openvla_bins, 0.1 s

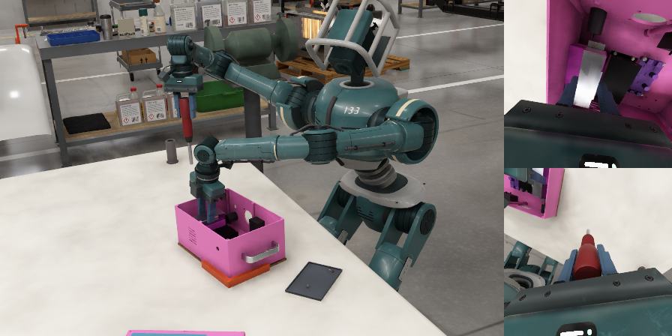R -201 -165 1780, 5 93 35, -94 -8 34, 34. L -130 133 1656, -6 86 50, 60 43 -67, 37. Base. Camera 833, -5 -93 -38

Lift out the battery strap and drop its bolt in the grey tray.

128 128 128 128 128 128 1 128 125 127 128 128 128 1 128 128 128
